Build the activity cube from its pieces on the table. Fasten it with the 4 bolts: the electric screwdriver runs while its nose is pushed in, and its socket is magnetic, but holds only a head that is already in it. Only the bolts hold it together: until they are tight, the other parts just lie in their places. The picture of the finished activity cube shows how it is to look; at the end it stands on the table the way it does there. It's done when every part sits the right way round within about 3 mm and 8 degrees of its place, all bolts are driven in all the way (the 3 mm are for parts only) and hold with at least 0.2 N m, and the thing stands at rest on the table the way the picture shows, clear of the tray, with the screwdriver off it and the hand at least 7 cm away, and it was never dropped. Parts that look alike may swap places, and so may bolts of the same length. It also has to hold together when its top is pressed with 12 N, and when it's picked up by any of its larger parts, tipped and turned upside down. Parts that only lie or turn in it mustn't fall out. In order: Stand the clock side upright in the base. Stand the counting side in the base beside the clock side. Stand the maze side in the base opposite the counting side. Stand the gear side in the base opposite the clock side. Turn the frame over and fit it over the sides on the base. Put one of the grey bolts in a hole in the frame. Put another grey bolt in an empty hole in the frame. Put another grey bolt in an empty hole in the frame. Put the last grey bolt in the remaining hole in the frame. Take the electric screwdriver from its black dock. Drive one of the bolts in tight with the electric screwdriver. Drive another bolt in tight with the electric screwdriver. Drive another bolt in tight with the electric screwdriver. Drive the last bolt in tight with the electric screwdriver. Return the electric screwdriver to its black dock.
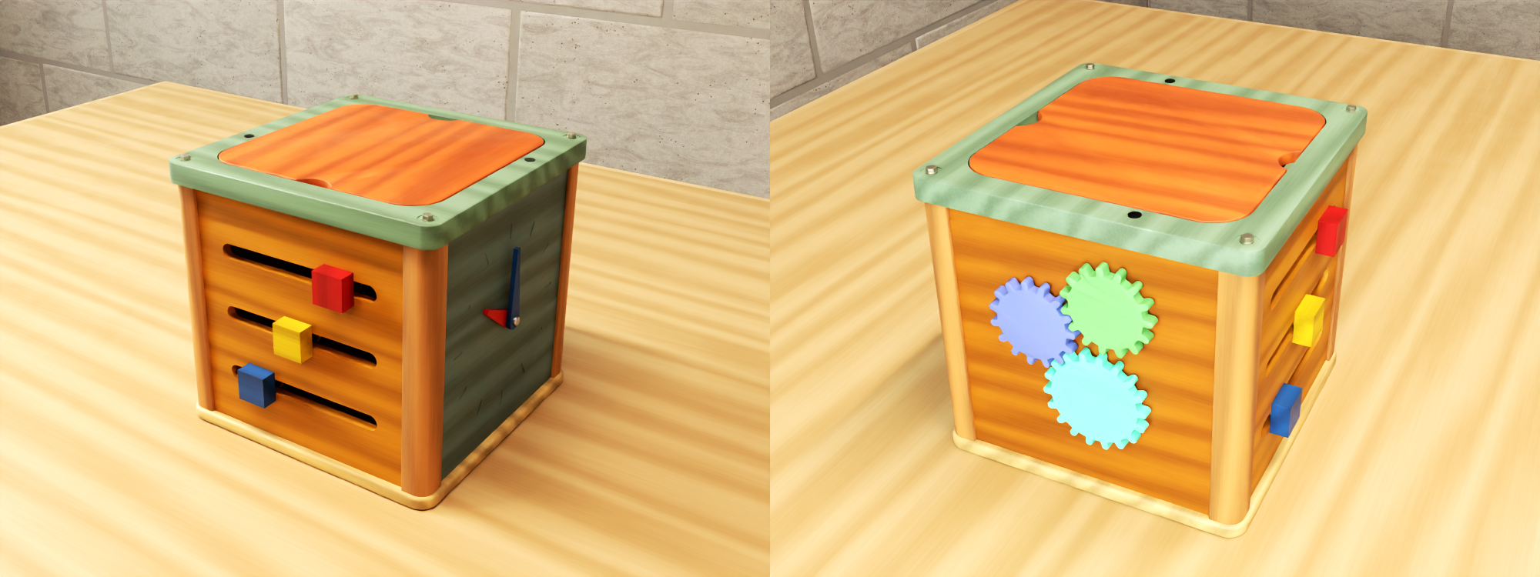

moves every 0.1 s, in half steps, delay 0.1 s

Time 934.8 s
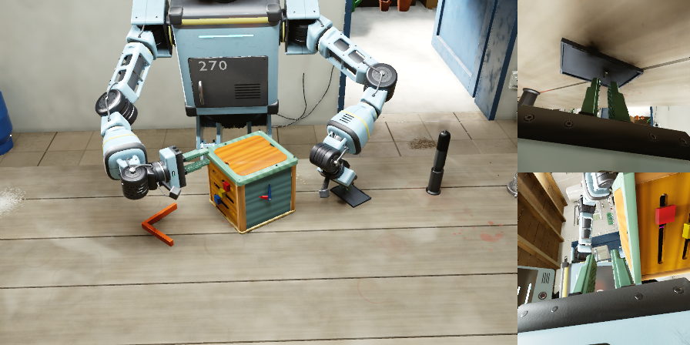C535 R457702563584499555501600501024e386687604 L563756596541581543428500569014e587679625

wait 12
L500502500
L500506500
L500508502
L500510502500498500500
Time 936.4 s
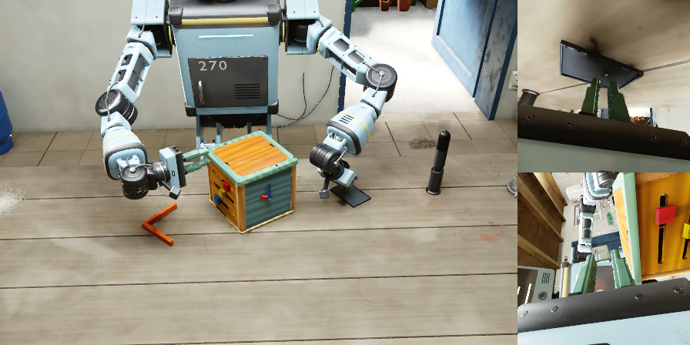C535 R457702563584499555501600501024e386687604 L563757596541581542428500569014e587679625

L500510500
L500508500
L500508500
L500508502
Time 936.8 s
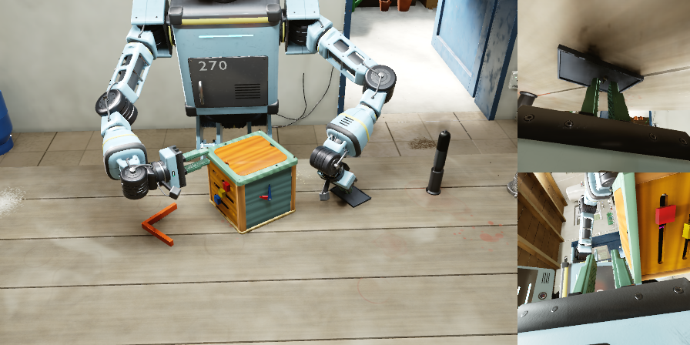C535 R458702563584499555501600501024e386687604 L564759596540581543427500568014e586680625

L500508502
L500508500
L500508498
L500500500
